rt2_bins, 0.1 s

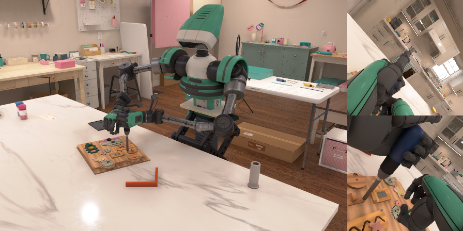R 563 -143 96, 31 15 -94, 84 41 35, 4, tips 18 34 106, 18 61 108, 6 43 74, -10 41 65, -22 39 59. L 567 -124 220, 48 -88 7, -88 -48 -3, 0, tips 65 -96 79, 22 -37 73, 5 -36 73, -11 -29 66, -28 -38 71. Base. Camera 1409 1031 713, -70 -63 -34, -68 74 2

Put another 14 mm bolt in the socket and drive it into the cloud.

0 128 128 128 128 128 128 245 128 128 128 128 128 128 128 128 128 128 128 128 128 128 128 128 128 127 128 128 128 255 128 128 128 128 128 128 128 128 128 128 128 128 128 128 128 128 128 128
